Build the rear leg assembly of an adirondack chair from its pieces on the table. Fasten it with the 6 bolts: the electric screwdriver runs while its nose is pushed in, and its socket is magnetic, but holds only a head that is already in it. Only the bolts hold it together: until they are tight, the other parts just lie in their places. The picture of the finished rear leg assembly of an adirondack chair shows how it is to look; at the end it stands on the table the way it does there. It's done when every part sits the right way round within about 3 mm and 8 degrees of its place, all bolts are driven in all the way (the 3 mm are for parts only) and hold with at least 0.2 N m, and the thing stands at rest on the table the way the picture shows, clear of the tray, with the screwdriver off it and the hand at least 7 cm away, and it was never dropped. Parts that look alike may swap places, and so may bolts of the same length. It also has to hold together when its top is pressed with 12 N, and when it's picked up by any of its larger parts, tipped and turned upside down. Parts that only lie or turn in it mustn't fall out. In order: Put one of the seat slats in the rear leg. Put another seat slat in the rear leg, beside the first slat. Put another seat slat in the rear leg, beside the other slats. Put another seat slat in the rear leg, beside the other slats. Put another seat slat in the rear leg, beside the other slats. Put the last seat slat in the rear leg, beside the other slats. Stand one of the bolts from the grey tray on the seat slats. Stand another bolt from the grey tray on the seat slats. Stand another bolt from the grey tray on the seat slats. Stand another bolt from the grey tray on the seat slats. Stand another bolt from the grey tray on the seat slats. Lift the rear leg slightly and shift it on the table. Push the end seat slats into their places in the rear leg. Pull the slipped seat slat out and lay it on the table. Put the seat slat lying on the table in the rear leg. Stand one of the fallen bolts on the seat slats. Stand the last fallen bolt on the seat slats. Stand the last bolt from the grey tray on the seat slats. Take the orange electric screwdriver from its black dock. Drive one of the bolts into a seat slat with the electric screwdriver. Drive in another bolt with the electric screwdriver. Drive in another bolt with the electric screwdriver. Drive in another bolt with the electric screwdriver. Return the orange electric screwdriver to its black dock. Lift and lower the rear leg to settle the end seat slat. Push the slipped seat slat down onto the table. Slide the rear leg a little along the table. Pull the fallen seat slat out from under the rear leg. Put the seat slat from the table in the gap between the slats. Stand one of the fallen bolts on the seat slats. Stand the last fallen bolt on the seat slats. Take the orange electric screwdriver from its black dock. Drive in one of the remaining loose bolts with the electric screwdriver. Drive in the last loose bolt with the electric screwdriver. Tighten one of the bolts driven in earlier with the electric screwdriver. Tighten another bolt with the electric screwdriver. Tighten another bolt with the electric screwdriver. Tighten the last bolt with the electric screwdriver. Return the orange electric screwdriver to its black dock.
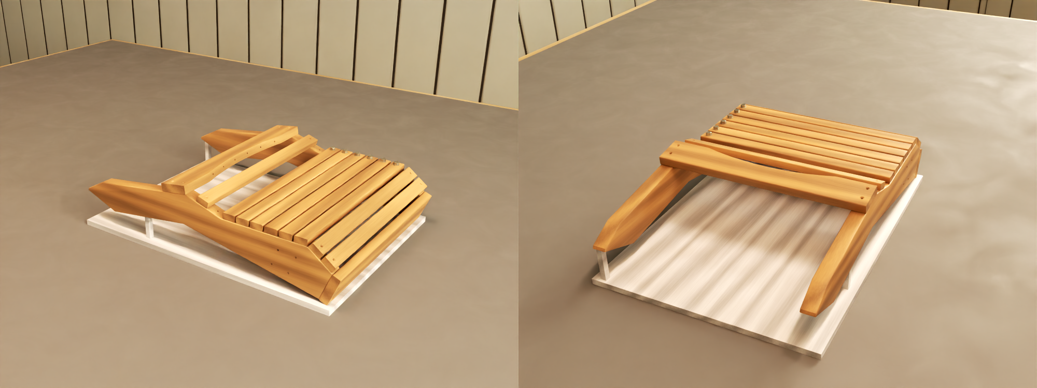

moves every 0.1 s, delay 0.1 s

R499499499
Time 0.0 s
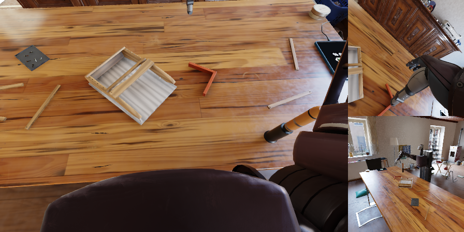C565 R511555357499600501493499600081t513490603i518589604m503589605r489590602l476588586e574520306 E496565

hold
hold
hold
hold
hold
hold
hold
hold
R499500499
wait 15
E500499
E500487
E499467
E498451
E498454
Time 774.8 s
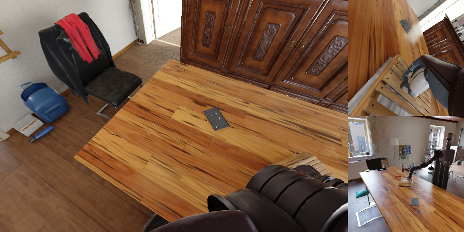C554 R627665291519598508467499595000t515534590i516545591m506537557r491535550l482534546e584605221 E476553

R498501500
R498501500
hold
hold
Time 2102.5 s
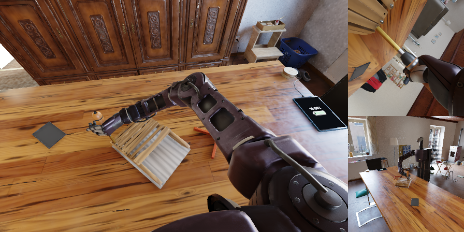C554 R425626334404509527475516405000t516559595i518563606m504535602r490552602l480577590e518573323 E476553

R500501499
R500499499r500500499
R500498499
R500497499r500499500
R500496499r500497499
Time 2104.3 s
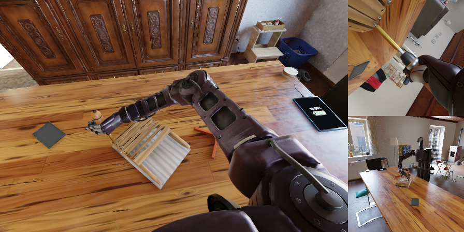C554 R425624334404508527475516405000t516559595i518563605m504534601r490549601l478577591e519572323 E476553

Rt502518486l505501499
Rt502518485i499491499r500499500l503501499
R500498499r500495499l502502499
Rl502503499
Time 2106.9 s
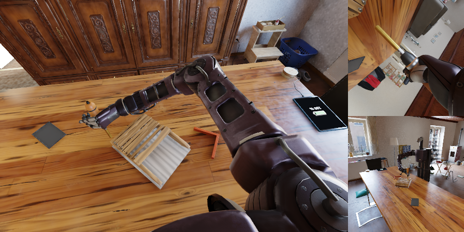C554 R425613334404508527475516405000t516559595i518563606m504535601r490551602l480578590e522564326 E476553

Rr500499499l497493503
Rm500494496r500497499l497501500
Rt502518486m500497499r500496499l505501499
Rl507501499
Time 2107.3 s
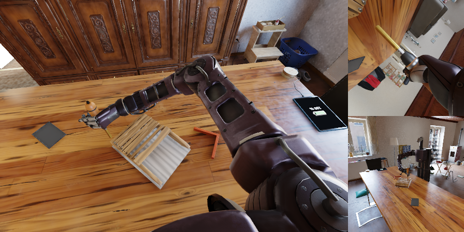C554 R425613334404508527475516405000t516559595i518563606m504534601r490552601l476575592e522564326 E476553

Rr500501500l506501499
Rr500504501l503502499
hold
Rr500499500l503502499
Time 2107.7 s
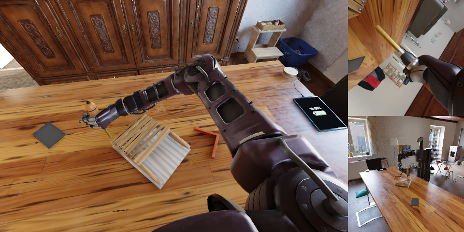C554 R425613334404508527475516405000t516559595i518563606m504535602r490551601l480577590e522564326 E476553

Rr500496499l503502499
hold
Rr499500500l503502499
Rr499503501l503502499
Rt504520483m500495496l497498501
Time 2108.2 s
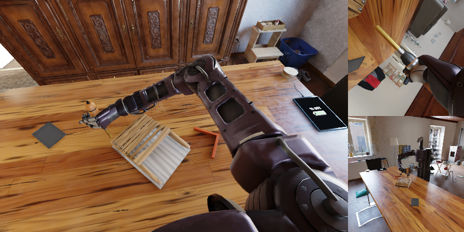C554 R425613334404508527475516405000t516558595i518563606m504535602r490550601l480580590e522564326 E476553

Rr500501500l497498501 B499499499
Rm500495497l498499501 B496495493
Rt502518485m500498500r500498499l505497501 B489488482
Rr500498499l506497501 B480480469
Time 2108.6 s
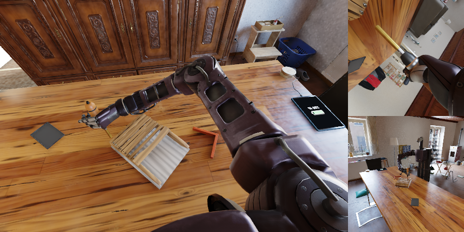C554 R425613334404509527475516405000t516559595i518563606m504534600r490552602l477578590e522564326 E476553

Rt501518486l505501499 B472472458
B465466448
Rm500496498 B459461439
Rt502518485 B455457432
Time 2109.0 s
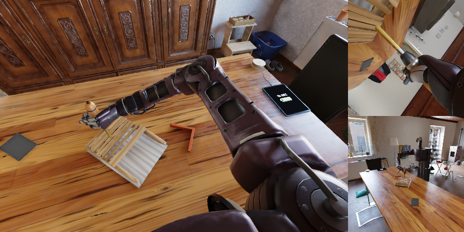C554 R425613334404508527475516405000t515559595i518563606m504535602r490550601l480578590e518563327 E476553

Rr500499500l502502499 B451454427
B449452423
Rt502517486 B449452424
Rm500497498r500500501l502502499 B450453425
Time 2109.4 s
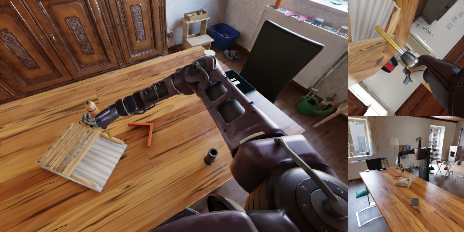C554 R425613334404508527475516405000t516559594i518563606m504535602r490550601l480579590e515563327 E476553

Rr500501500 B453456430
Rr500502501l502502499 B457459435
Rr499503501 B462464443
Rr500499500l502502499 B469469453
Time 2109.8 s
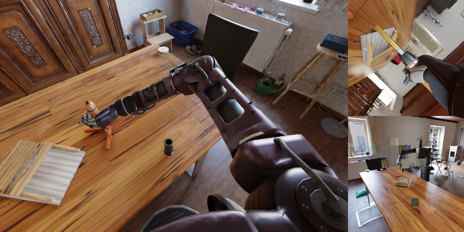C554 R424613334404508527475516405000t516559594i518563606m504535601r490551601l480580589e516564327 E476553

Rt504519484i500490498m500495497r500499499l497498501 B477477464
Rr500499499l497498501 B485484476
Rl498499501 B492492488
Rt502517486m500497499r500498500l505496501
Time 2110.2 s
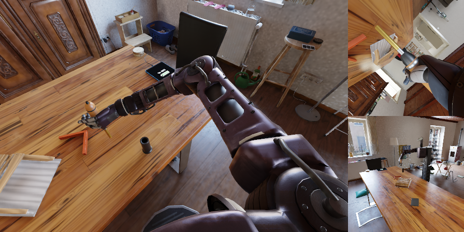C554 R424613334404508527475516405000t516559594i518563605m504534601r490551601l477579590e519564326 E476553

Ri499491499l505495501
Rl504501499
Ri499490499r499504501l501499500
Rm500496498r499505501
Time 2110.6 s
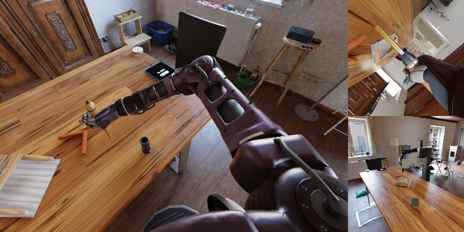C554 R425613334404509527475516405000t516559594i518563605m504535602r490549601l480577591e522564326 E476553

Rt503518485m500495497l497495502
Rr500499499l497495502
Rt502517486m500496498r500495499l503498500
Rl506501499
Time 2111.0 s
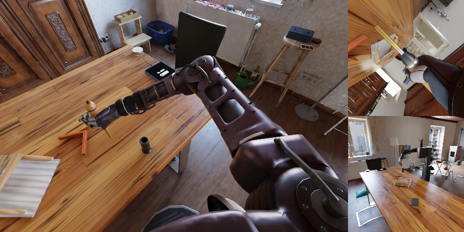C554 R425613334404508527475516405000t516559594i518563606m504534601r490552601l477573592e522564326 E476553

Rt502517487r500497499
Rr500504501l503502499
hold
Rt502518486r500503501
Rm500497498r500498499
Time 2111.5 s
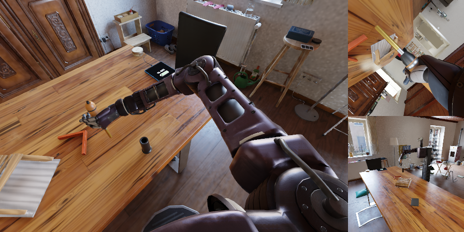C554 R425613334404508527475516405000t516559595i518562606m504535602r490552601l480575591e522564326 E476553

R501499498r500496499
R508498498500499500500r500497499
R517497497500497500500m500497499r500499500
R527495497500495499500r499502501
R534494496500494499500
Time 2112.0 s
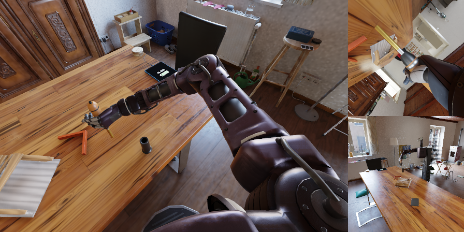C554 R428613334404508525476516404000t516559595i518562606m504535601r490549601l480574591e525563326 E476553

R538492496500493500500r499502501
R540492496500493500500m500496498l502501500
R539492497500493500500i500491499r500501500
R539492497500493499500r500501500
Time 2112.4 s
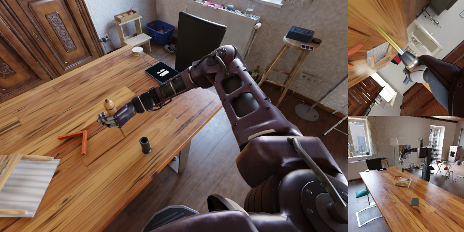C554 R442610333402508517484516403000t516559595i518562606m504535602r490552602l480575591e535557328 E476553

R535495498500494499500l502501500
R529500498500495499500r500499500
R518508498500496500500m500497498l502503499
R509513498
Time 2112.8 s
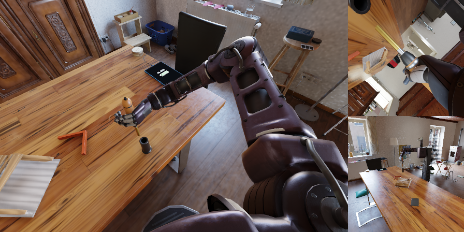C554 R455609332401508510492516402000t516559595i518563606m504535602r490552602l480576591e543553328 E476553

R503515498r499502500
R501513498m500497499l502503499
R500509498r500501500l502503499
R500504498t503518485m500496498r500497499
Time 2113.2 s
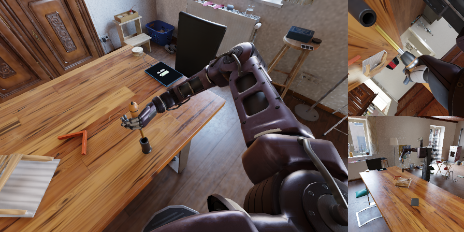C554 R458614332401508508494516402000t516559595i518563606m504535602r490552602l480579590e543557328 E476553

R499501498500500499500r500496499
Rt504519484i500490498m500494496l497500501
Rr499500500l497500500
Rr500503501
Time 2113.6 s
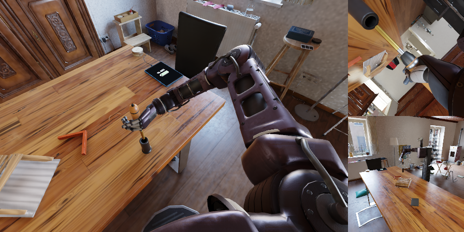C554 R458615332401508508494516402000t516559594i518563606m504535601r490549601l479580589e543558328 E476553

Rt502517486m500498499r500504501l505500500
Rr500502501l506500499
Ri499490499r500499500
Rt503519484m500495497r500497499l497500500
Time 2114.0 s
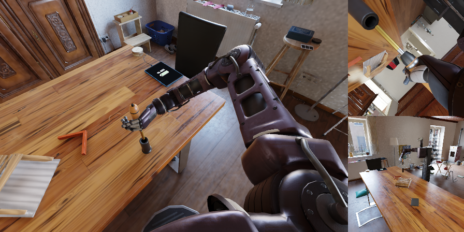C554 R458615332401508508494516402000t516559594i518563605m504535601r490553602l480578590e543558328 E476553

Rr500498499l497494502
Rr499500500
Rt502517486m500498499r500501500l505497501
Rt502517487i499489498
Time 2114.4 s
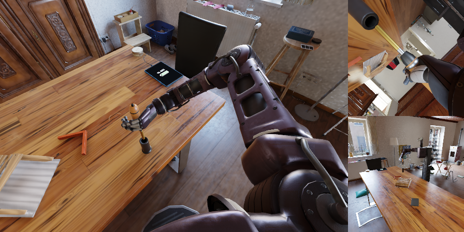C554 R458615332401508508494516402000t516559594i518563606m504534601r490550601l477574592e543558328 E476553

Rl505502499
Rm500497499r500499500l502502499
Rt502518486i500491499r500498500l502503499
Rr500499500l501503499
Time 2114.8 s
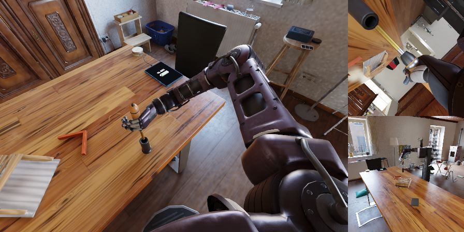C554 R458615332401508508494516402000t516559595i517562605m504535601r490550601l480575591e543558328 E476553

Rr499501500
Rr499503501l501503499
Rm500497499r499502500
Rr500499500
Rr500497499l502502499
Rr500496499
Rm500496498r500499500
Rr500501501l501502499
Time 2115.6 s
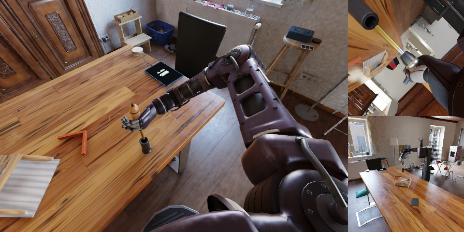C554 R458615332401508508494516402000t516559595i518563606m504535602r490550601l480580590e543558328 E476553

Rt504520484m500494496r500503501l497498501
Rt503518485m500496497r499503501l502501500
Rm500497498
Rr500500499l504501499
Rt502517486r500499499
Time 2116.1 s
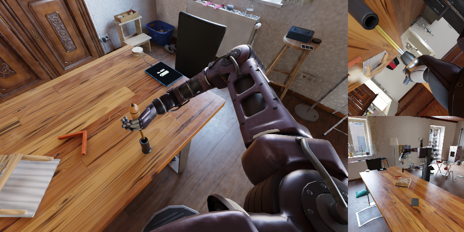C554 R458615332401508508494516402000t516559594i518563606m504535601r490553602l480578590e543558328 E476553

Rm500495498r500498499
Rr500497499
Rt502517487
Ri500490498m500498499r500499500l502502499
Rm500499500r500501501
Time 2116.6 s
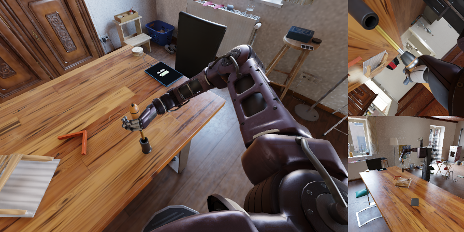C554 R458615332401508508494516402000t516559595i518563605m504534602r490549600l480577591e543558328 E476553

R500500499
R499503499t502518486i499491499r499502501l502502499
R498506499l502502499
R497510499m501497498
R498512499l502503499
